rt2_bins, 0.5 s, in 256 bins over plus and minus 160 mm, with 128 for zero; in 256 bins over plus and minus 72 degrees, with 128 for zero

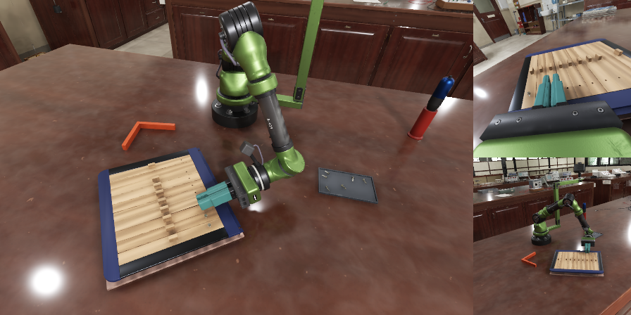R 451 63 52, 59 -77 -24, -79 -61 0, 6. Camera 785 231 508, -72 -20 -66, -29 96 2

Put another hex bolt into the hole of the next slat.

0 128 127 127 128 128 128 255
